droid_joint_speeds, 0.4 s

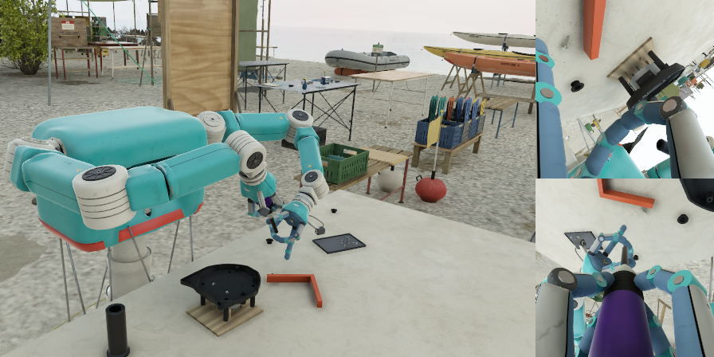R joints 91 27 -63 86 -70 66 72, 421 102 258, -17 61 -78, -99 -10 14, 28, tips 0 -22 120, 21 0 119, 0 19 119, -21 0 120. L joints 60 81 -78 115 -36 38 7, 391 205 110, 0 -82 -57, 100 0 0, 0, tips 0 5 110, 86 0 117, 0 -4 109, -87 0 116. Torso joints 385. Base. Camera 1049 -732 675, -57 76 -32, 79 61 5

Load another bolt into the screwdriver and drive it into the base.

[0.07, 0.35, -0.07, 0.35, -0.01, 0.13, 0.41, 0.89, 0.000, 0.000, 0.000, 0.000, 0.000, 0.000, 0.000, 0.000, 0.000, 0.000, -0.003, 0.000, 0.14, 0.04, -0.01, -0.01, -0.35, 0.24, -0.21, 0.97, 0.000, 0.013, 0.008, 0.011, 0.000, -0.009, 0.000, -0.018, 0.010, -0.018, 0.000, -0.014, 0.000, 0.000, 0.000, 0.000]
